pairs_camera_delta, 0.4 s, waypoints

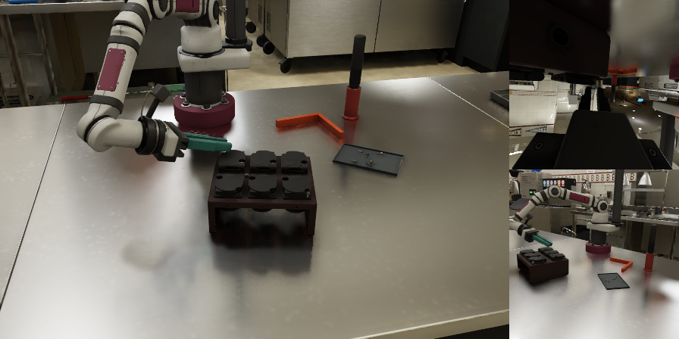R -63 -49 916, 81 7 58, -50 -44 74, 10. Camera 531, 1 -86 -51

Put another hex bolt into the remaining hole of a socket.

position x=+110 y=-26 z=+45 rotation rx=-14.3 ry=-23.1 rz=+6.3
